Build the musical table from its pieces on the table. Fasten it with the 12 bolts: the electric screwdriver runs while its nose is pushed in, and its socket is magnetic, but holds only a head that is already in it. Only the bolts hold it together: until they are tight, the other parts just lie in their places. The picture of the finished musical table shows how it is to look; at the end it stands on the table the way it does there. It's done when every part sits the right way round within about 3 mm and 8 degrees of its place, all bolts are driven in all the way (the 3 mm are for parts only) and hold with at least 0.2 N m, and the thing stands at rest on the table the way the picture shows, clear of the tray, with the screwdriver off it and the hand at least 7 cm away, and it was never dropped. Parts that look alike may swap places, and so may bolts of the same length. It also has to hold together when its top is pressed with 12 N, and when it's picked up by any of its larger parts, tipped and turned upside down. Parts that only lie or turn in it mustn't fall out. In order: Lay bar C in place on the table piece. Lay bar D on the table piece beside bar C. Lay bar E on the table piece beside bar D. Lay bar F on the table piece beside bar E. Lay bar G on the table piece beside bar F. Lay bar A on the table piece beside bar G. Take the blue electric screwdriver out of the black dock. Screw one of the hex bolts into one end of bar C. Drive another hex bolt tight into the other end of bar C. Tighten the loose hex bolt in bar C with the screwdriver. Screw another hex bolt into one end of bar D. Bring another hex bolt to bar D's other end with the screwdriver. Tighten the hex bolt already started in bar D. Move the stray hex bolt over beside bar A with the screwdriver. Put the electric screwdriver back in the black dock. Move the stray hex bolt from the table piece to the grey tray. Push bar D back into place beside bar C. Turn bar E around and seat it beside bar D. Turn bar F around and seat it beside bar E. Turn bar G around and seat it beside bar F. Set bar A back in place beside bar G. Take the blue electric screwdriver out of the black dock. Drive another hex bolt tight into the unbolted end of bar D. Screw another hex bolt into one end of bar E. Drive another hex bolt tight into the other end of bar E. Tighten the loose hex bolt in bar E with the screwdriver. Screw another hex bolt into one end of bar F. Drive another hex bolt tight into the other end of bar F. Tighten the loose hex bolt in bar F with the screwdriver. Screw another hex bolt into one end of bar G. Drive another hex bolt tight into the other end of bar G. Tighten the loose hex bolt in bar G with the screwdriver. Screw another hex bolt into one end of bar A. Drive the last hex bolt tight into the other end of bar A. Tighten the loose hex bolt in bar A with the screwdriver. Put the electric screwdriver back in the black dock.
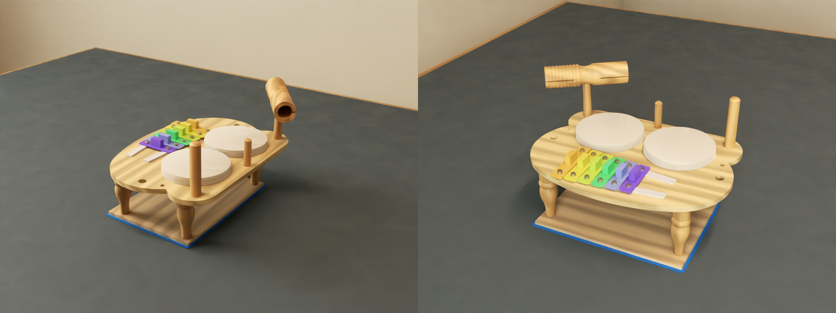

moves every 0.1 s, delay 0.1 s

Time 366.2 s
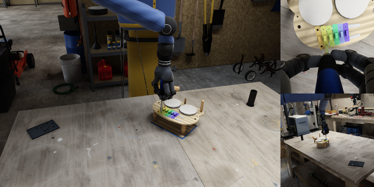C530 R527651503498600496554498416012t500480658i515515659m485514659e434519532

R501501502
hold
hold
hold
hold
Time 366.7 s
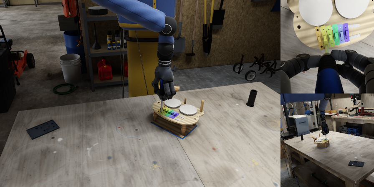C530 R527651503498600496554498416012t500480658i515515659m485514659e434519532

hold
hold
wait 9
R500501501
hold
R500499501
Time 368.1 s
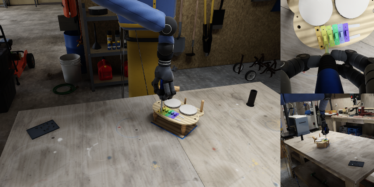C530 R527651503498600496554497416012t500480658i515515659m485514659e434519532

R501498501
hold
R501498501
R501497501
R501496501
